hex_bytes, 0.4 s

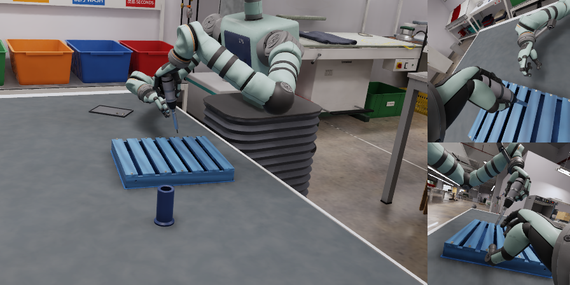R -106 464 1481, 64 67 -38, 2 -51 -86, 28, tips 13 11 91, 13 68 92, 5 37 62. L -100 361 1363, 20 96 18, 95 -14 -27, 26, tips 12 -18 104, 21 -56 105, 6 -57 105. Base. Camera 567, 3 35 94, 100 -9 0

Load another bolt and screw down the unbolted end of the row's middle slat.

7CDA6E8A2708903B42A4A800800800800800800800800800639A297DE9965D294EDE2800800800800800800800800800800800800
